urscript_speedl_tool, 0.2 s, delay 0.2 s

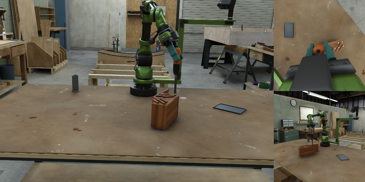R 191 178 1248, 46 84 -27, -48 -2 -88, 34. Camera 473, 1 26 97, 100 -3 0

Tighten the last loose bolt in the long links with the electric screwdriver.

speedl(in_tool([-0.008, 0.001, 0.007, 0.00, 0.00, 0.00]), a=5)
rq_move(255)
